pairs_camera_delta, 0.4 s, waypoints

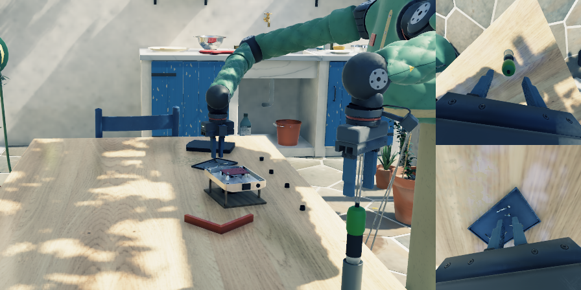R -3 34 2227, -2 97 23, 90 -9 43, 17. L 267 77 1175, -1 97 24, -68 16 -71, 60. Camera 593, 2 -97 -24

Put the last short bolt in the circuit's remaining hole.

R: position x=-1 y=+18 z=+3 rotation rx=+0.0 ry=+1.5 rz=+0.3 | L: position x=+0 y=+0 z=+0
